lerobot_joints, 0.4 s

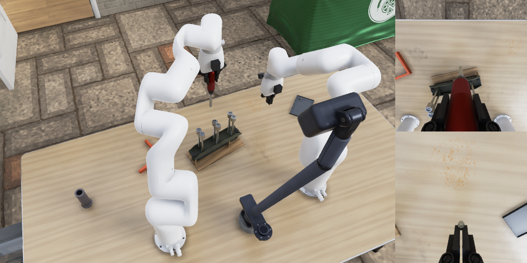R joints -5 3 4 130 0 50 -5, 491 -333 126, -7 0 -100, 8 -100 -1, 3. L joints 25 26 20 63 -9 92 43, 524 -31 349, -1 -1 -100, 0 -100 1, 34. Camera -383 346 1256, 57 -19 -80, -35 -94 -2
{"right_j1.pos": -4.8, "right_j2.pos": 3.3, "right_j3.pos": 4.5, "right_j4.pos": 130.2, "right_j5.pos": -0.4, "right_j6.pos": 50.2, "right_j7.pos": -4.8, "right_grip.pos": 3, "left_j1.pos": 24.5, "left_j2.pos": 26.3, "left_j3.pos": 20.2, "left_j4.pos": 63.3, "left_j5.pos": -8.5, "left_j6.pos": 92.1, "left_j7.pos": 42.5, "left_grip.pos": 38}

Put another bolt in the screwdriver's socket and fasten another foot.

{"right_j1.pos": -1.4, "right_j2.pos": -4.1, "right_j3.pos": 5.5, "right_j4.pos": 141.5, "right_j5.pos": 17.0, "right_j6.pos": 32.5, "right_j7.pos": -50.6, "right_grip.pos": 0, "left_j1.pos": 24.6, "left_j2.pos": 26.4, "left_j3.pos": 20.2, "left_j4.pos": 63.0, "left_j5.pos": -8.6, "left_j6.pos": 92.3, "left_j7.pos": 42.5, "left_grip.pos": 0}
